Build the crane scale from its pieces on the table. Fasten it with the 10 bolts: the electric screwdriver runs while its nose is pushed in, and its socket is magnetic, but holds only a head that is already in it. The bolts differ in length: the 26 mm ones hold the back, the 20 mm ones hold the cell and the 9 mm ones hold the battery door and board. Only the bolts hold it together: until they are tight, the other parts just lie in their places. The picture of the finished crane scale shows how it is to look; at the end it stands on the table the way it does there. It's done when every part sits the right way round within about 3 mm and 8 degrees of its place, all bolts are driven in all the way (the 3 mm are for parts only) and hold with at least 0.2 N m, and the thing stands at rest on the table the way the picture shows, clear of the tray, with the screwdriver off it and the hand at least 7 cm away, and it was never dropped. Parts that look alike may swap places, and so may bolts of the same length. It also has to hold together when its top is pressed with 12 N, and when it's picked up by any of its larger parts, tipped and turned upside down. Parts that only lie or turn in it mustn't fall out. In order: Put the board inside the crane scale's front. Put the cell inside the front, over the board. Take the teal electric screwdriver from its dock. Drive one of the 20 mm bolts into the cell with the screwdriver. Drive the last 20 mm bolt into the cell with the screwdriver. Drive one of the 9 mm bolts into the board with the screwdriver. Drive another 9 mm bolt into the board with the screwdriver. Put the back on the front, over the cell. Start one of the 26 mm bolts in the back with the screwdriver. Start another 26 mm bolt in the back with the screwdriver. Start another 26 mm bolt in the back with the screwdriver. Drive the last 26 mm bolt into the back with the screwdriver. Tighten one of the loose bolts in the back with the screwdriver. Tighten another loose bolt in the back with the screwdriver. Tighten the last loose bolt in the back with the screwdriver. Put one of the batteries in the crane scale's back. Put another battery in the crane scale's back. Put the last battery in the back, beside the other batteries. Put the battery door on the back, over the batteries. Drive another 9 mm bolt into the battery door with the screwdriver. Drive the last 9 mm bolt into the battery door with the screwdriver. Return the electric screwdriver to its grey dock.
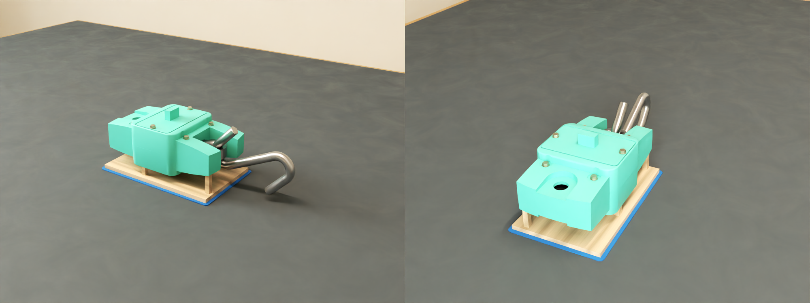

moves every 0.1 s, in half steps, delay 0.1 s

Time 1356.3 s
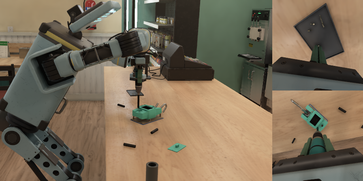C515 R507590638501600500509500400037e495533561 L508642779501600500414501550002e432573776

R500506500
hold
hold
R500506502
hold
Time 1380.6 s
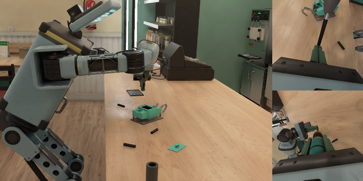C515 R518591690494577564507564423037e499554582 L515622715507571430400500490000e437577773

R497506508
R496506506
hold
R498506504
R500504506
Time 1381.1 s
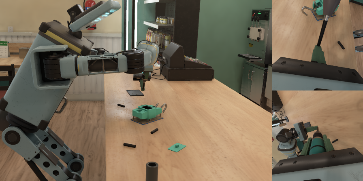C515 R518592691494577564508564423036e499554582 L515622715506571430400500490000e437577773

R501504508
R498498502
R498492494
R497492492
hold
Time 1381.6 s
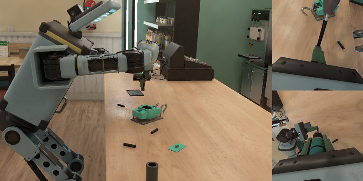C515 R518591690495577563508564423037e499554582 L515622715506571430400500491000e438577773

hold
hold
hold
hold
hold
